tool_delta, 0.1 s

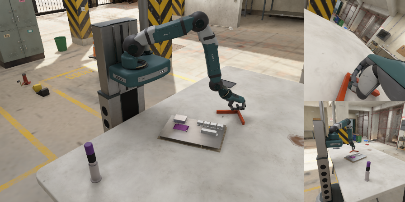R 472 792 1298, 16 98 11, 97 -14 -18, 0, tips 18 39 106, 19 52 108, 6 44 69. Base. Camera 815, -2 48 88, 100 4 0

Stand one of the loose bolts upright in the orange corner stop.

R500500503500501500500t500502499i500498499m500500500 B500500500
